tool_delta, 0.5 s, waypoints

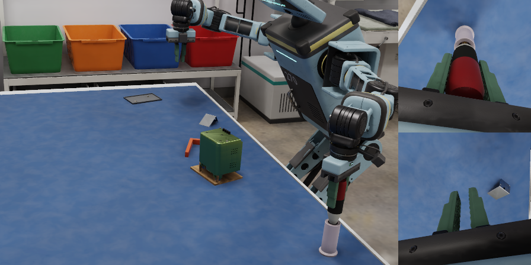R -50 566 2216, 0 100 1, 96 0 28, 14. L 376 652 1221, 0 100 0, -68 0 -74, 37. Base. Camera 807, 2 37 93, 100 -5 0

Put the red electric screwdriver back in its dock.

R500500500 L499500506500500500463
